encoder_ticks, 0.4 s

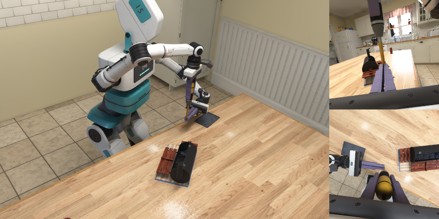R joints 135 6 -115 81 -43 83 62, 432 0 270, 0 -1 -100, 0 -100 1, 36. L joints 33 43 -52 94 -35 51 -95, 431 9 114, 0 -100 -1, -100 0 0, 3. Torso joints 279. Base. Camera 935 -1310 1094, -37 75 -55, 88 48 6
3579,2112,735,2972,1558,2988,2752,36,2422,2540,1454,3123,1645,2630,967,3,279,0,0,2048

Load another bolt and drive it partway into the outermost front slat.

3580,2118,736,2979,1558,2983,2753,26,2422,2539,1453,3123,1654,2629,958,18,279,0,0,2048
